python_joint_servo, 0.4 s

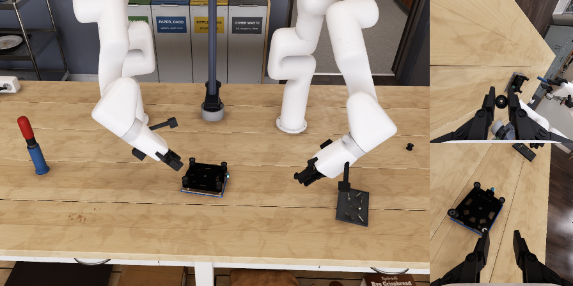R joints 17 3 -3 134 63 50 34, 472 -98 153, 0 71 -71, 91 29 29, 40. L joints -5 12 -12 126 53 66 -30, 514 311 136, 8 -70 -71, 31 -66 69, 20. Camera 1351 71 936, -78 -4 -63, -4 100 -1
right.servo_j([0.304, 0.058, -0.060, 2.346, 1.103, 0.878, 0.588])
right.gripper.move(0.040)
left.servo_j([-0.083, 0.202, -0.211, 2.193, 0.918, 1.147, -0.517])
left.gripper.move(0.020)

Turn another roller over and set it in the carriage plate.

right.servo_j([0.307, 0.134, -0.065, 2.235, 1.081, 0.907, 1.035])
left.servo_j([0.060, 0.142, -0.129, 2.260, 0.989, 1.034, 0.127])
left.gripper.move(0.010)
